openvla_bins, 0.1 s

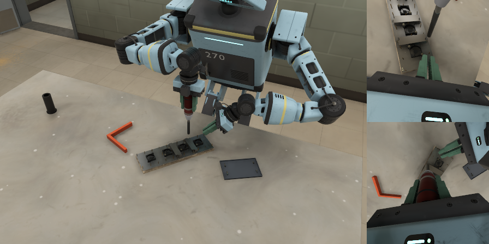R 21 -61 1220, 1 77 63, 92 25 -32, 36. L 96 38 1307, -72 51 47, 3 -66 75, 6. Base. Camera 921, 0 -77 -64

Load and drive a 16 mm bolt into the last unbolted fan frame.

129 123 124 126 132 126 62 131 133 121 143 122 106 19 128 128 128
